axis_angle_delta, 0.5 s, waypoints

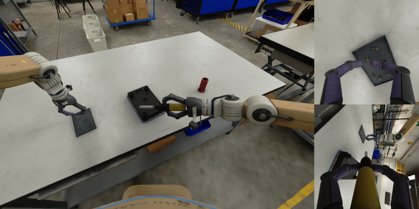R 420 -25 178, 27 91 -31, 8 29 95, 23, tips 0 -22 130, 0 18 130. L 486 422 26, 0 1 -100, 11 -99 -1, 16, tips 0 17 130, 0 -16 130. Base. Head 0 50. Camera 102 0 575, 64 0 -77, 0 -100 0

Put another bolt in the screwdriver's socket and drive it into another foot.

right position: -1.5 5.6 -2.1; rotation: 0.91 -0.30 -0.28 19.1; gripper: 0.8; thumb: 0.0 1.9 -1.2; index: 0.0 -2.9 -2.0
left position: 0.0 0.0 -0.1; rotation: -0.95 0.30 0.09 0.1; gripper: 1.7; thumb: 0.0 0.0 0.0; index: 0.0 0.0 0.0
base: 0.0 0.0 0.0
